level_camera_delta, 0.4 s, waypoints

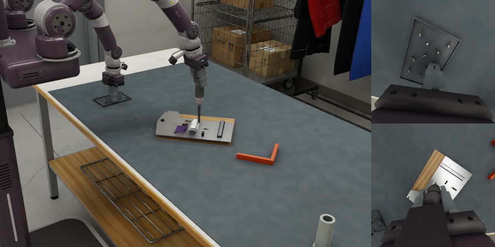R 74 644 1648, 24 96 17, 55 1 -83, 39. L -309 829 1875, -4 100 -5, 79 0 -61, 2. Base. Camera 845, 1 45 89, 100 -2 0

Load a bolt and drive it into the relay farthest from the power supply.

R498506500500500500490 L500500500500500500498 B500500500
